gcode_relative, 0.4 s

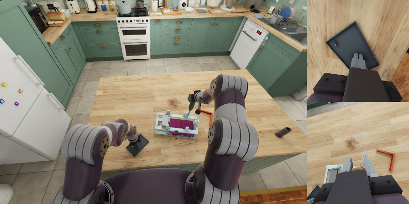R 603 -329 267, 64 0 -77, -2 -100 -2, 35. L 404 84 16, -1 -6 -100, -100 -1 1, 2. Base. Camera 19 -7 949, 64 -6 -76, -9 -100 0

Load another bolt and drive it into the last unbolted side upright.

T1 G91 G1 X-0.4 Y0.2 Z-1.1 A0.0 B0.0 C0.0 S25.7
T2 G91 G1 X0.0 Y0.0 Z0.0 A0.0 B0.0 C0.0 S0.0
